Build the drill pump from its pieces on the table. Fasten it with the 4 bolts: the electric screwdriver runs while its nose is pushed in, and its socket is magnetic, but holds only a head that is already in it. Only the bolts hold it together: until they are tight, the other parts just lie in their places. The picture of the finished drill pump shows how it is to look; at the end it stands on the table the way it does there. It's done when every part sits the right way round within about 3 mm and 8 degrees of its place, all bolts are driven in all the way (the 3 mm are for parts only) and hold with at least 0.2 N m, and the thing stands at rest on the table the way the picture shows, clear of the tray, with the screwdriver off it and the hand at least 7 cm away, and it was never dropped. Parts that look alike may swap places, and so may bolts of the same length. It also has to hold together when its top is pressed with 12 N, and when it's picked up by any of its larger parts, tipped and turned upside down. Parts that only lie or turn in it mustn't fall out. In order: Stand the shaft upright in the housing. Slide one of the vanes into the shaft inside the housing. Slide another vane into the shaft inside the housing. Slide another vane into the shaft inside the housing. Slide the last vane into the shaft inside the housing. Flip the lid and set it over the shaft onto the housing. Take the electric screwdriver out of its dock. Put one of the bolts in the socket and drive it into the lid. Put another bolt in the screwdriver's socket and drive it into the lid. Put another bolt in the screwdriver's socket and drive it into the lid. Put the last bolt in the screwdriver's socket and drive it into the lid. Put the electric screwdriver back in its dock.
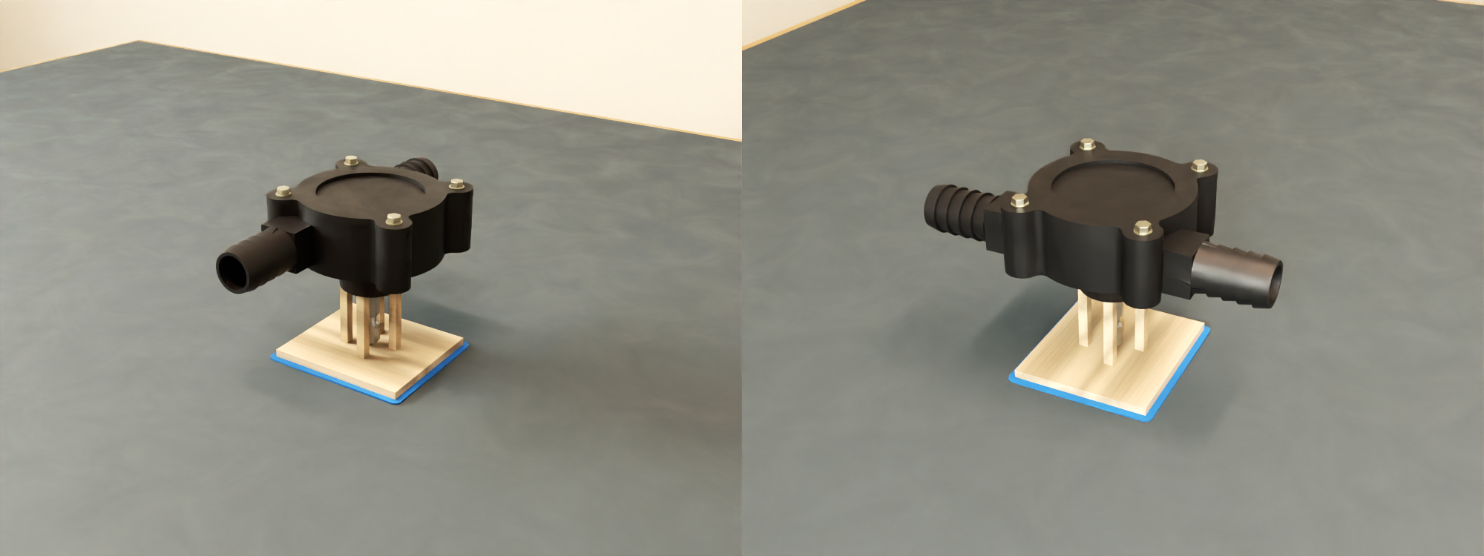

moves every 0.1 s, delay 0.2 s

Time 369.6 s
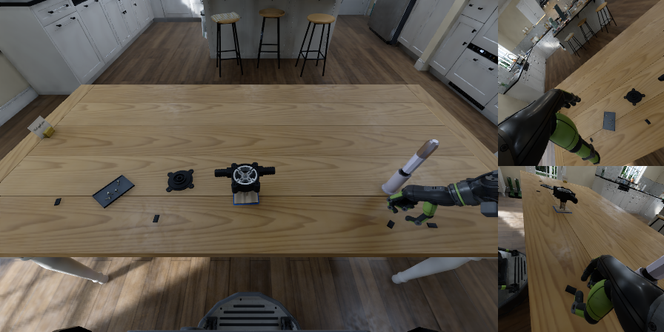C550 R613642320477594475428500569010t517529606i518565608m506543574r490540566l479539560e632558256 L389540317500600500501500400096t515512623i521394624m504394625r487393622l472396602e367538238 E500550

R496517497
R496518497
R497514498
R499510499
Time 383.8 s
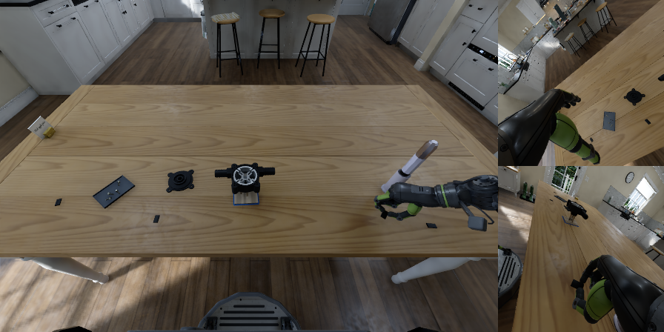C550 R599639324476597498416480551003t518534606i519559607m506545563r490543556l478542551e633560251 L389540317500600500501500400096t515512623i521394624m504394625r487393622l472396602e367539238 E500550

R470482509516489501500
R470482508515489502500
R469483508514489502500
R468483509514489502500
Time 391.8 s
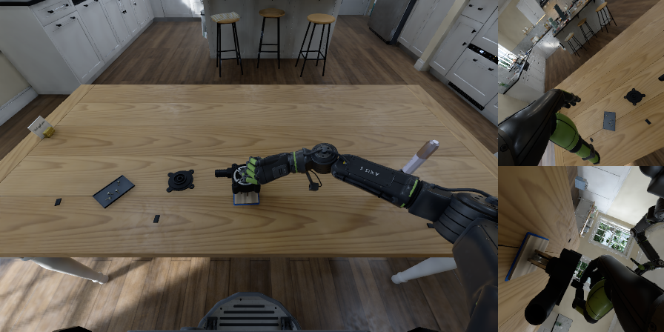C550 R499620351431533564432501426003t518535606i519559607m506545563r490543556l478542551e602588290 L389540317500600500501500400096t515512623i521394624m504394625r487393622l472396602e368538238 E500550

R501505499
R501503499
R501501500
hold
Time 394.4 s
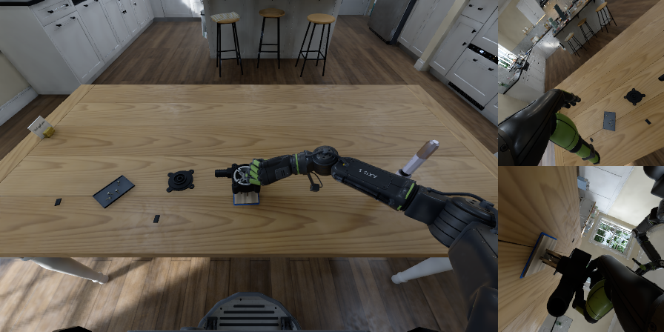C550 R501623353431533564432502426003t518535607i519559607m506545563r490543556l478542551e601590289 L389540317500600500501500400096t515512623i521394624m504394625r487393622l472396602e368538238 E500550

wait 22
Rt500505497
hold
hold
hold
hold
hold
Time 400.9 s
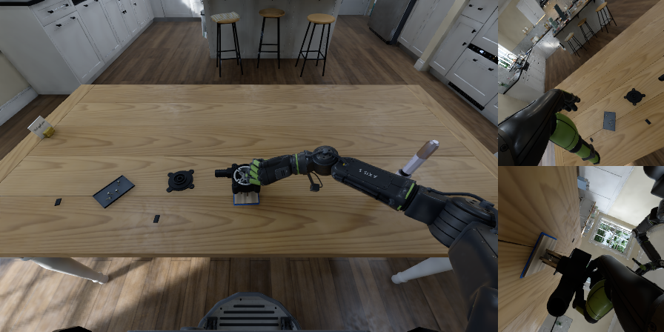C550 R501623353431533564432502426002t518535606i519560607m506545563r490543556l478542551e601590289 L389540317500600500501500400083t515512623i518394624m504434614r486426619l473415609e367538238 E500550

Lr502508467l504518458
Li500499500l500500480
Lr500499497l501500496
Ll501500498
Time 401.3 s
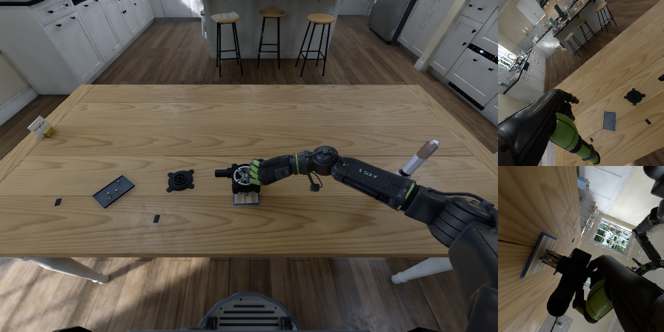C550 R501623353431533564432502426002t518535606i519560607m506545563r490543556l478542551e601590289 L389540317500600500501500400072t515512623i515394624m506456575r490460567l479461562e367538238 E500550

Lr500500499
Ll500499498
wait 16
Lt500491501i500509501
Lt500488501i500512501
Lt500487501i500513500
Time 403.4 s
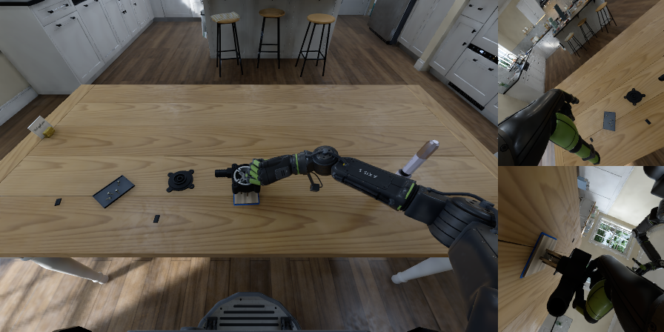C550 R501623353431533564432502426002t518535606i519560607m506545563r490543556l478542551e601590289 L389540317500600500501500400071t515512623i515395624m506456575r490460566l479461560e368538238 E500550

Lt500490497i500512491
Lt500489490i500513483
Lt501487483i501510484
Li500503493
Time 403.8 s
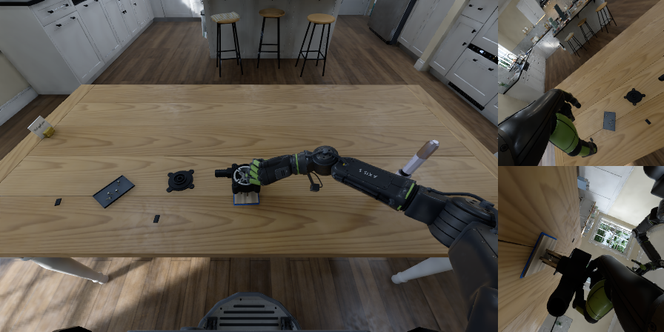C550 R501623353431533564432502426002t518535606i519560607m506545563r490543556l478542551e601590289 L389540317500600500501500400045t515496623i515415620m506456575r490460566l479461560e368538238 E500550

Li500501498
Lt499499500i500502499l500500499
Lt499495500i501506497m500500497r500499498l500500498
Rt500503499i500497499 Lt500499499i500500499m500501500r500500501l500500499
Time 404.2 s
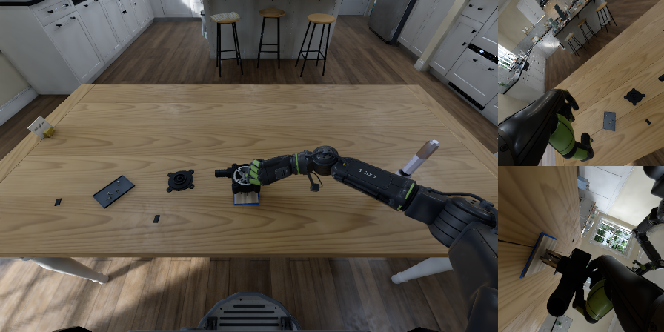C550 R501623353431533564432502426002t518535606i519560607m506545563r490543556l478542551e601590289 L389540317500600500501500400031t516485607i516422609m506456575r490460566l479461560e368538238 E500550

Rt500501500i500499500 Lr500500501
Rt500499500i500501500 Lt500502499m500500501l500500501
hold
Rt500499500i500501500 Lt500495500i500505501
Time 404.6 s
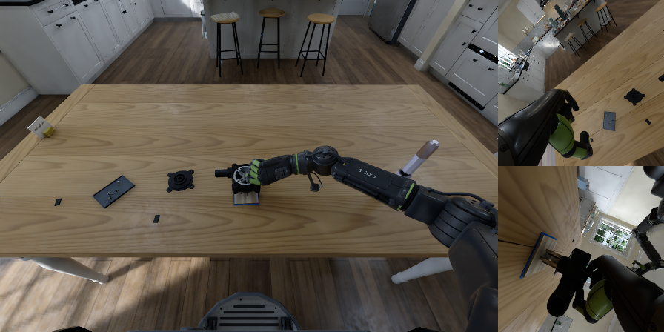C550 R501623353431533564432502426003t518535606i518560608m506545563r490543556l478542551e601590289 L389540317500600500501500400028t516483607i516423607m506457574r490460566l479461559e367538238 E500550

Rt500498500i500502500m500499503r500498502l500499502 L501498499
Rm500499507r500499504l501497503 Li501505500
Rm500499509r500497505l501498505 Lt500500499i500501499
Rr500499506l500500504 Lt501496498i501506498m500500498r500500498l501500499
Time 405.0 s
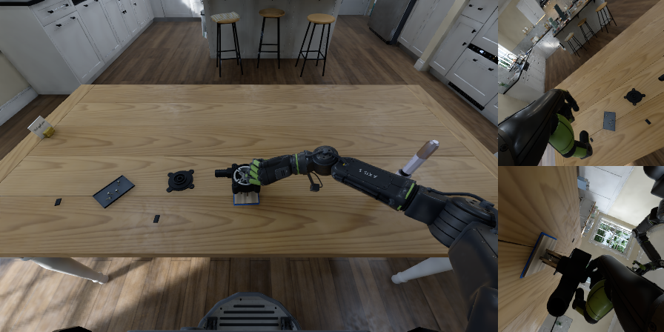C550 R501623353431533564432502426005t518533606i518561608m506544564r490542557l478541552e601590289 L389540317500600500501500400023t516479607i516427608m506456574r490460566l478461560e368538238 E500550

Rm500500504l500500503 Lt501490497i502510496m500500497r500500497l501500497
Ri499500500m500500503r500501503 Lt501488497i502512496m500500497
Rr500500502l500500502 Lt500503501i499496502m500500502r500500501l500500501
Rr500500502l500500502 Lt500502502i499498503
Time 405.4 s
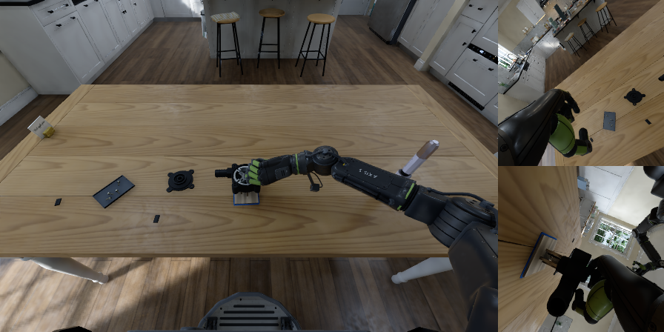C550 R501623353431533564432502426005t518532606i518562608m506543573r490540563l479540557e601590289 L389540317500600500501500400012t517473605i518435605m506456572r490460564l479461558e368538238 E500550

Li499498503r500500502
L502498498t500498501
Lt500498499i500503499
Rt500497500i500502500 L503503500500501501500t501493498i501507497m500500497r500499498l500500498
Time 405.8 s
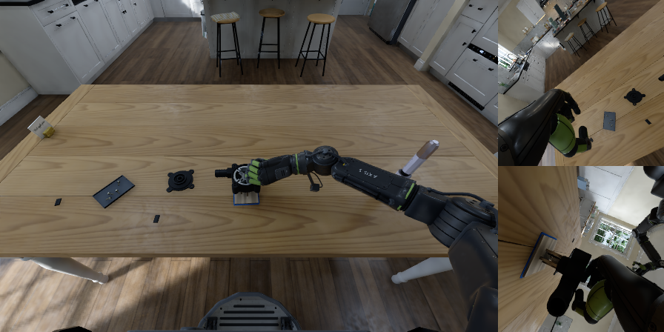C550 R501623353431533564432502426006t518532606i518562608m506543574r490541566l479539559e601590289 L389540317500600500501500400012t517473606i517434607m506456574r490460566l479461559e368538238 E500550

L508515505500502503500t501491497i502509496r500500497l501500497
R501496500 L513529509500503504500t500501501i499498501m500500501r500500501l500500501
R501490500 L516540510500505505500m500500502l500500502
R503482499 L516545508501506505500i499494503
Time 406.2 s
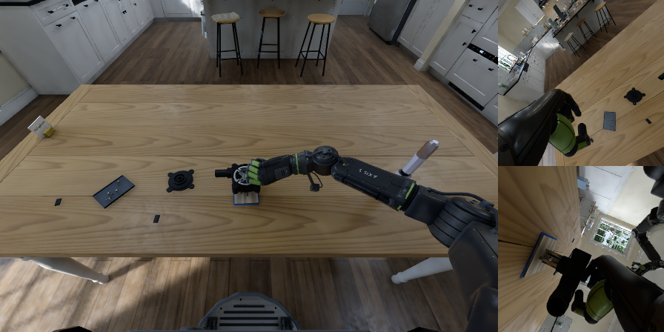C550 R501623353431533564432502426009t518530606i518564608m506543574r490541566l479539559e601589290 L391545319497600500499500400001t518466604i519442604m506456571r490460564l479461557e367541239 E500550

R508475496500499501500 L515547507501507504500m500500501
R519475492 L515547507502508504500
R534482487500499502500 L516548507503509505500
R545489484500499503500 L517547506504510505500
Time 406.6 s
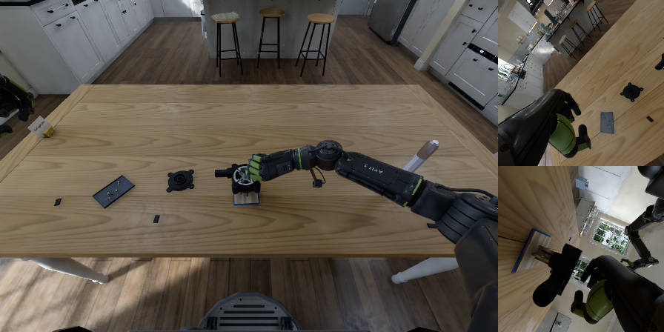C550 R503615352430533564433502426010t518529606i518564608m506543574r490541566l479539559e606585288 L397565323490600501489500401010t517471606i518435608m506456574r490460566l479461559e366554240 E500550

R550494483499499503500 L518545507504511504500e503528497
R552495483e527488471 L518547508505512504500
R551494484500498501500 L517548506506513505500
R550493485 L517550502507514505500
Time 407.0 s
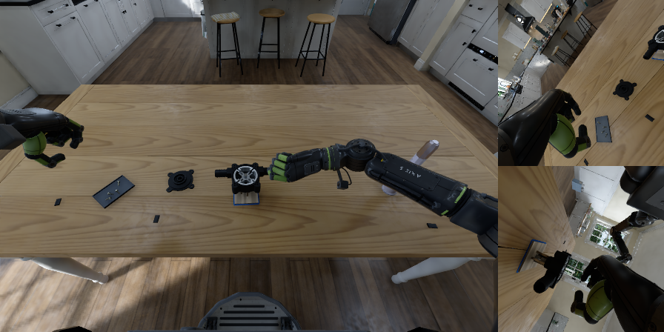C550 R522611346429531563433499425010t518529606i518564608m506543574r490541566l479539559e618580275 L403586327484598509473504404010t517471606i518435608m506456574r490460566l479461560e367567239 E500550

R549493485500498500500 L516550500508514506500e511537483
R549493484 L516548498509513506500
R551492485500499500500 L515544497508512505500
R551492487500499499500 L513536497506509504500
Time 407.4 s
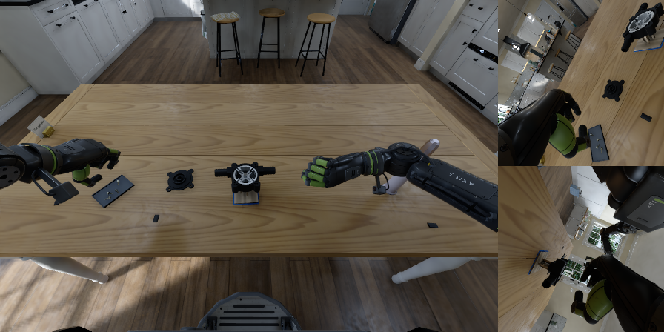C550 R544608339427531561435499424010t518529606i518564608m506543574r490541566l479539559e627573263 L410608329479595523454510412010t517471606i518435608m506456574r490460566l479461560e372582233 E500550

R552493488500500498500 L510526499504506503500
R550493489500501498500 L506517501
R545494491500502498500 L502507501501501500500
R538495494501502498500
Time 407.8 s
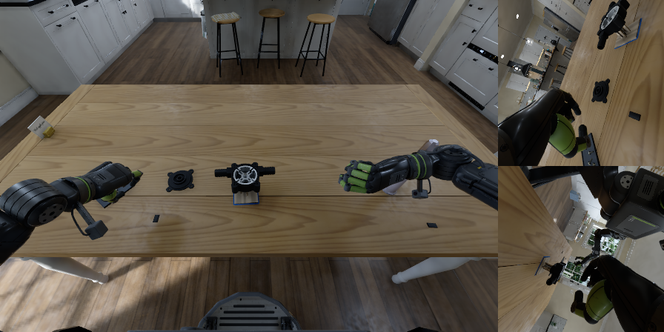C550 R567605334428532561435500424010t518529606i518564608m506543574r490541566l479539559e631566254 L415622329477592533443514419010t517471606i518435608m506456574r490460566l479461560e375589229 E500550

R528496495501502499500
R517498496500502500500
hold
R501499500
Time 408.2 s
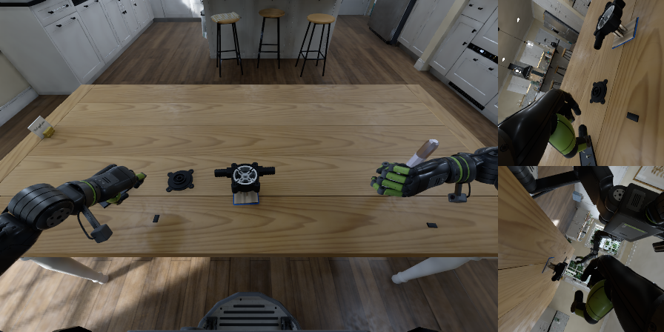C550 R582603331430533563433502426010t518529606i518564608m506543574r490541566l479539559e632562250 L415623330477591533442515420010t517471606i518435608m506456574r490460566l479461560e375590229 E500550

hold
hold
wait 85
L501500499499501500500
L503502499497503500500
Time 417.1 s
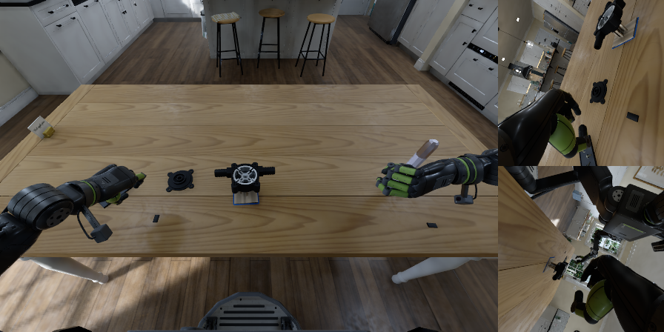C550 R583603331431533564433501426010t518529606i518564608m506543574r490541566l479539559e633562250 L415623329477592533442515420010t517471606i518435608m506456574r490460566l479461560e375590229 E500550

L505505498495505500500
L506509498492508499500
L507512498490510498500
L507512499489511497500
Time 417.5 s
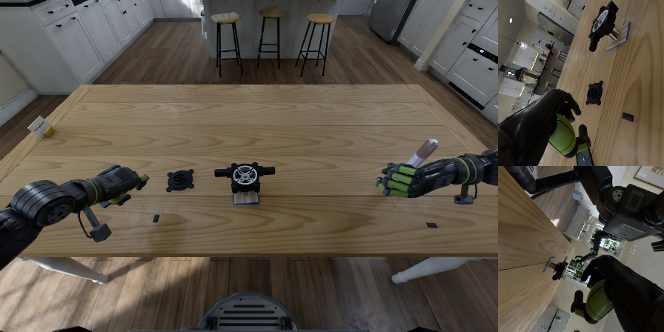C550 R583603331431533564433501426010t518529606i518564608m506543574r490541566l479539559e633562250 L418626329480594528436509424010t517471606i518435608m506456574r490460566l479461560e373586233 E500550

L506511498489512497500
L505509498489512496500
L504508498489512496500
L504507499489512496500
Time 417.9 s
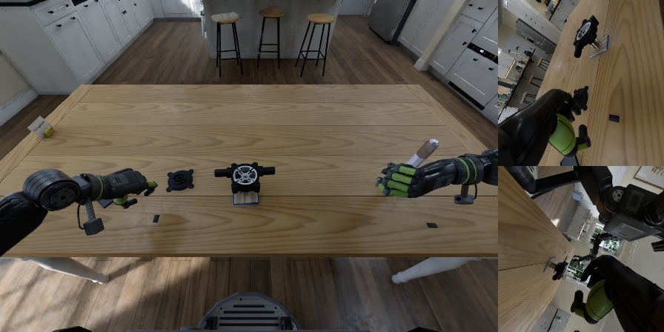C550 R583603331431533564433501426010t518529606i518564608m506543574r490541566l479539559e633562250 L421631327488598514424500435010t517471606i518435608m506456574r490460566l479461560e372583240 E500550

L503506499489513495500
L503506499489513495500
L503505499490513495500
L503504499490513495500
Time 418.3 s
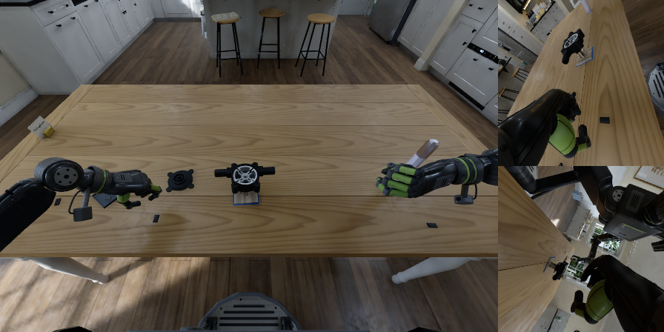C550 R583603331431533564433501426010t518529606i518564608m506543574r490541566l479539559e633562250 L423634326496600499413496451010t517471606i518435608m506456574r490460566l479461560e375588248 E500550

L502504499490513495500
L502505499490513496500
L502505500490513496500
L502506499491514496500
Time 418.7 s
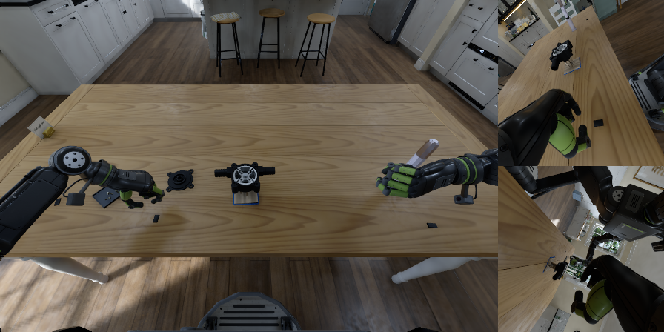C550 R583603331431533564433501426010t518529606i518564608m506543574r490541566l479539559e633562249 L424637326501599484405497470010t517471606i518435608m506456574r490460566l479461560e380592258 E500550

L502507499491514496500
L502507499492512497500
L502506499494511498500
L501506498496508500500
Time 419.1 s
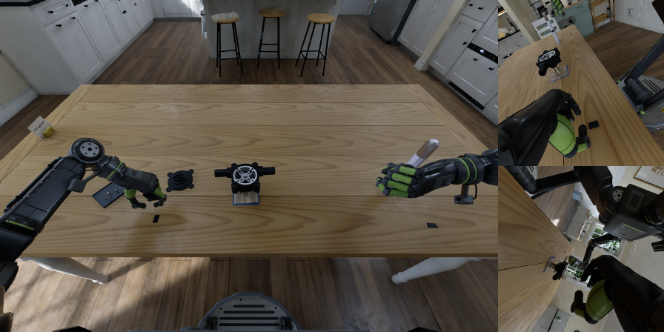C550 R583603331431533564433501426010t518529606i518564608m506543574r490541566l479539559e633562249 L425640325503596471400500490010t517471606i518435608m506456574r490460566l479461560e386595268 E500550

L501505499497505501500
L500502499499503501500
L500500499500501500500
L499499499
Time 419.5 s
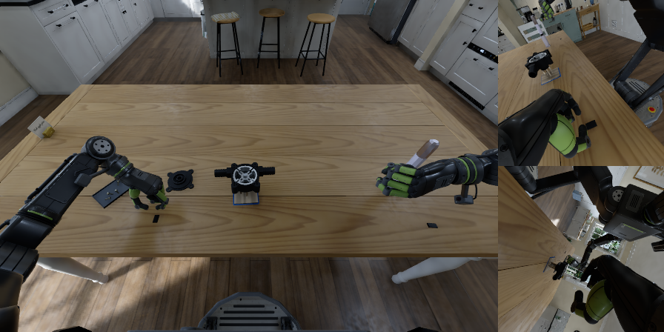C550 R583603331431533564433501426010t518529606i518564608m506543574r490541566l479539559e633562249 L426642325500594466400500499010t517471606i518435608m506456574r490460566l479461560e389596272 E500550

hold
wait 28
L499500499
L499507497
L500514495
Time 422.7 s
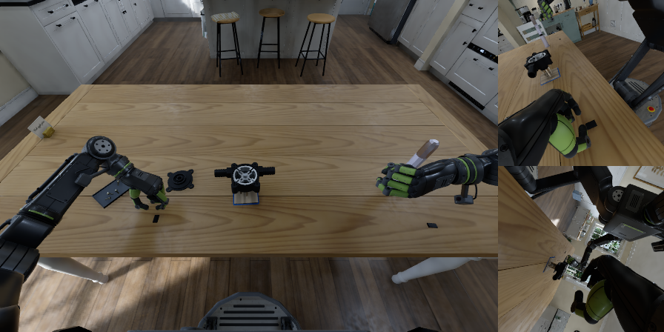C550 R583603331431533564433501426010t518529606i518564608m506543574r490541566l479539559e632562249 L425642325500594466400500499010t517471606i518435608m506456574r490460566l479461560e389596272 E500550

L500517495
L499516496
L499513497
L499509498
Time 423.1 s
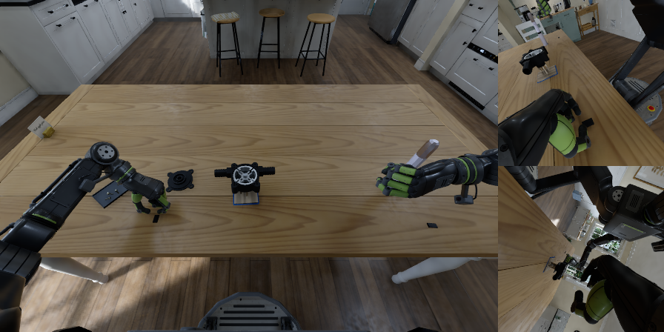C550 R583603331431533564433501426010t518529606i518564608m506543574r490541566l479539559e633562249 L425648323500594466400500499010t517471606i518435608m506456574r490460566l479461560e390598270 E500550

hold
L500500500
hold
hold
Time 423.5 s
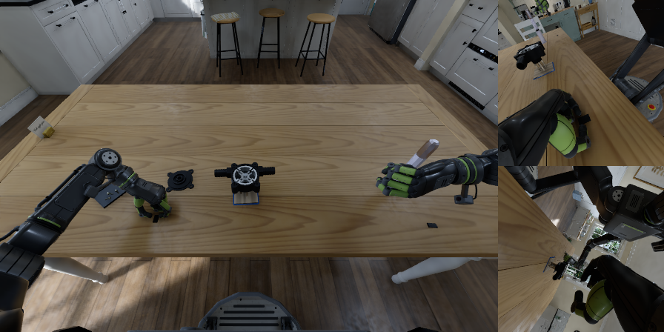C550 R583603331431533564433501426010t518529606i518564608m506543574r490541566l479539559e633562249 L425651323500594466400500499010t517471606i518435608m506456574r490460566l479461560e391599270 E500550

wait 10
L499501499
L499502499
L500502499
L500502499
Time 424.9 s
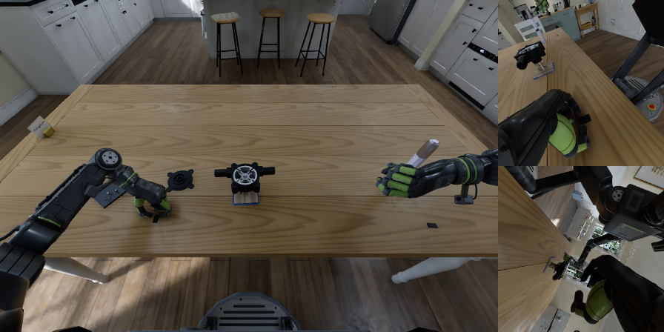C550 R583603331431533564433501426010t518529606i518564608m506543574r490541566l479539559e632562249 L425652323500594466400500499010t517471606i518435608m506456574r490460566l479461560e391599270 E500550

L500502499
Lt500497500i500503500
Lt500498500i500502500
Lt500496499i500504499m500500497r500500497l500500498
Lt500495498i500504498l501500497
Lm500500497r500500497
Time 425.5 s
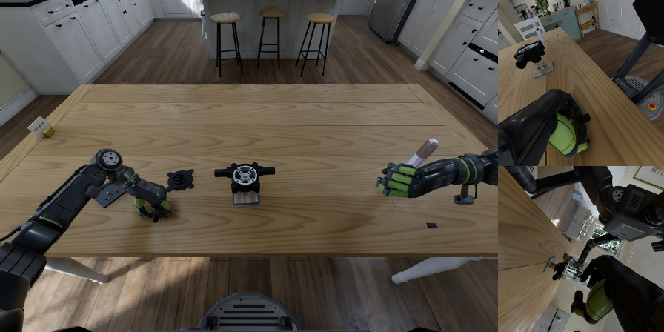C550 R582603331431533564433501426010t518529606i518564608m506543574r490541566l479539559e632562250 L425652323500594466400500499009t518470606i518436608m506456574r490460566l479461559e391599270 E500550

R499499499 L499502499i500503499m500500497r500500497l501499497
Lt500498500i500502500m500500497
Lm500500497r500500497l500500498
Lt500497500i500503500m500500497r500500497l500500498
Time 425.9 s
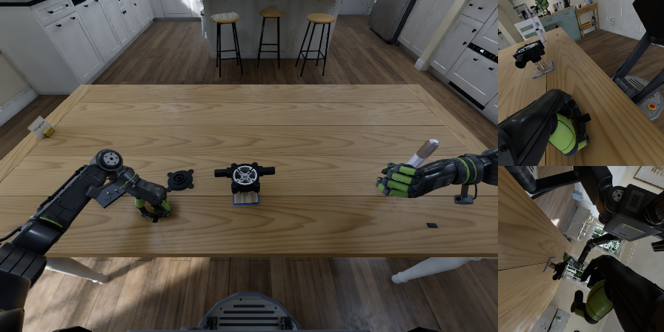C550 R582603331431533564433501426010t518529606i518564608m506543574r490541566l479539559e632562250 L425653323500594466400500499003t518466604i518440606m507456570r491460562l479460556e391600270 E500550

Lm500500497l500500498
Lm500500497r499499497l500499498
Lt500496499i501504499m500500497l500499498
Lm500499498
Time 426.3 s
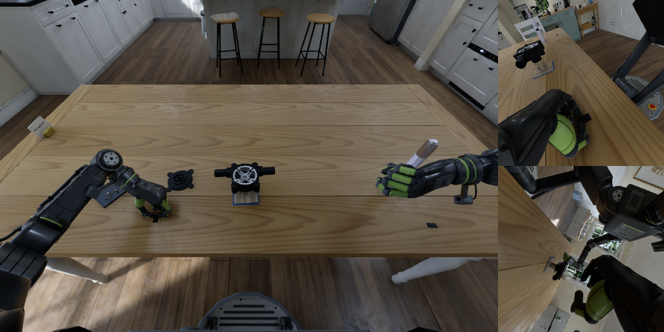C550 R582603331430533564433501426010t518529606i518564608m506543574r490541566l479539559e632562250 L425652323500594466400500499003t518466605i518440607m507456566r491460559l479460553e391600270 E500550

Lm500499498r500499499l500499499e507508499
Lm500499499
Lr500499499
Lr500499499
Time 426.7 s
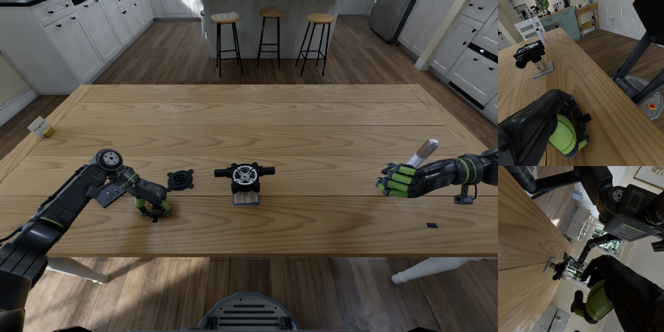C550 R582603331431533564433501426010t518529606i518564608m506543574r490541566l479539559e632562250 L425653323500594466400500499003t518466605i519440607m507455563r490459557l478459551e393601270 E500550

hold
Li500504499r500499499
hold
hold
hold
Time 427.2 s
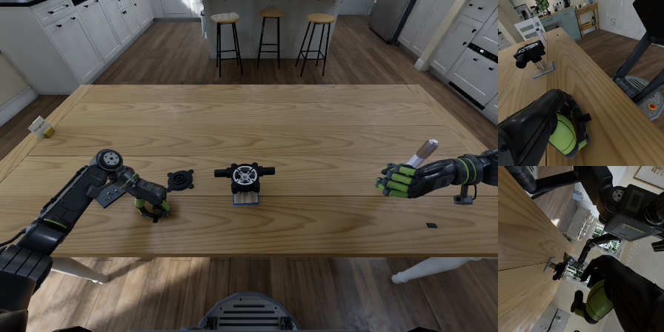C550 R582604331431533564433501426010t518529606i518564608m506543574r490541566l479539559e632562250 L425653323500594466400500499003t518466605i518440607m507455563r490457556l478458551e393602270 E500550

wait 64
L499500498
L499492498
L499484499502501499500
L501478501506502497500t500495498i501504498
L505477501510503494500
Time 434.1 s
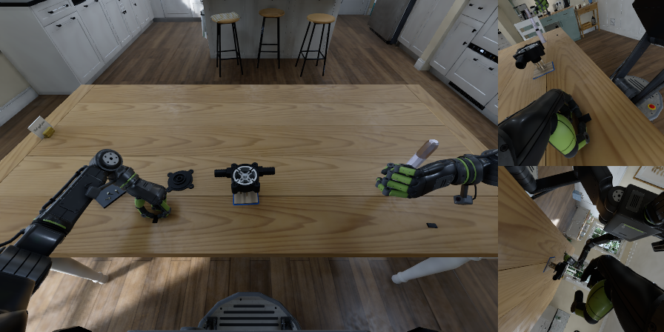C550 R582603331431533564433501426010t518529606i518564608m506543574r490541566l479539559e632562249 L425650323500594466400500500003t518466606i518440607m507455563r490457556l478458551e392601269 E500550

L508474502514504493500
L512473504515504492500
L515475506516505492500
L517478506516506492500
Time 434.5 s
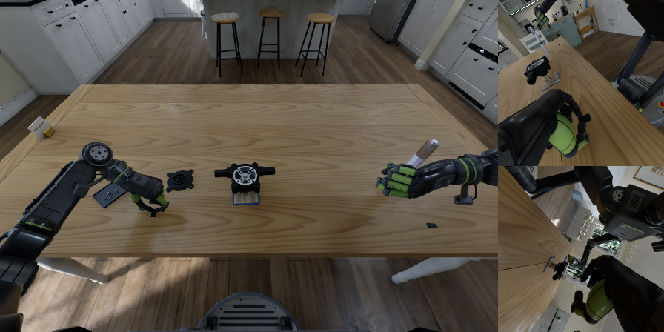C550 R582603331431533564433501426010t518529606i518564608m506543574r490541566l479539559e633562249 L428640325507598483400508505003t518466606i518440608m507455563r490457556l478458551e388599265 E500550

L517478507516506492500
L516478507517506493500
L517479506517506493500
L518480506516507493500
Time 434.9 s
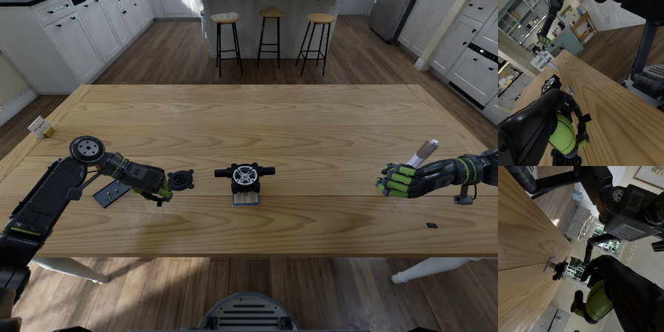C550 R582603331431533564433501426010t518529606i518564608m506543574r490541566l479539559e632562249 L436630329517598506403516517003t518466606i518440608m507455563r490457556l478458551e388600263 E500550

L518481505516507494500
L519482505517507494500
L519483505516507494500
L520484506516508494500
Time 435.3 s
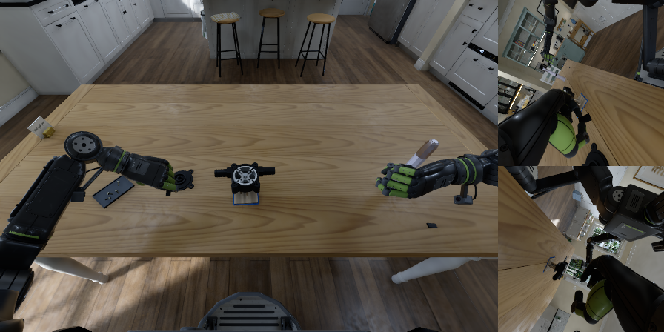C550 R582603331431533564433501426010t518529606i518564608m506543574r490541566l479539559e632562249 L445622333528592528407519531003t518466606i518440608m507455563r490457556l478458551e390602263 E500550

L522484506517508495500
L524485505516508495500
L525488505516508495500
L527491506516509494500
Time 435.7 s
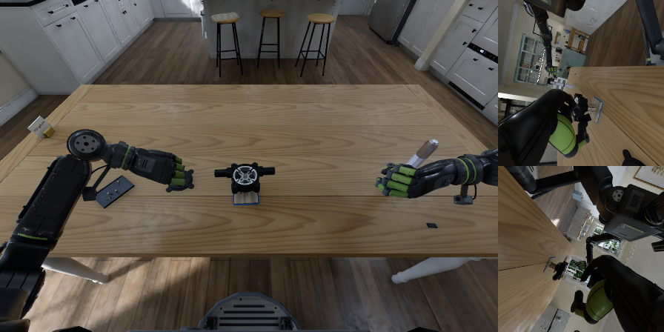C550 R582603331431533564433501426010t518529606i518564608m506543574r490541566l479539559e632562249 L455615336539580545413516547003t518466606i518440608m507455563r490457556l478458551e394606265 E500550

L530491506516509494500
L534492508516508494500
L539494512516507493500
L543497515516505493500
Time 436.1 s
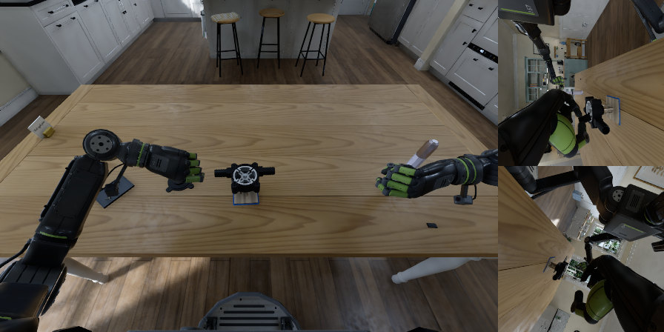C550 R582603331431533564433501426010t518529606i518564608m506543574r490541566l479539559e632562249 L468610340552564557421510561003t518466606i518440608m507455563r490457556l478458551e401610268 E500550

L545501517515504493500
L541506516514502493500
L530513512511501494500
L516519506508500496500
